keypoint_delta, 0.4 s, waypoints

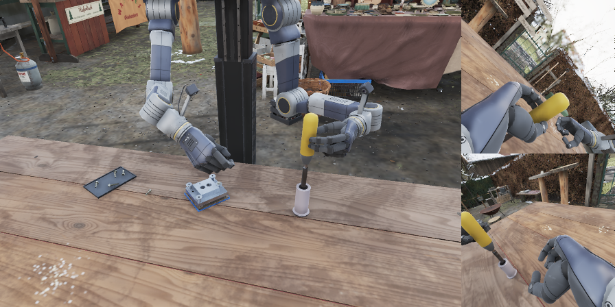R -15 469 704, 74 64 20, 26 0 -97, 11, tips 17 29 106, 18 65 108, 6 43 74, -10 40 66, -22 40 59. L 189 413 713, -100 2 -9, -9 1 100, 29, tips 14 -26 124, 23 -70 125, 6 -70 124, -10 -43 56, -22 -42 51. Base. Camera 662, -2 54 84, 100 4 0

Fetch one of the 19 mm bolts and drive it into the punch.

R500500500t500500500i500499500m500500499r500500500l500500500 L500500500501498486498498515t505467487i498516496m500516493r500500500l500500500 B500500500
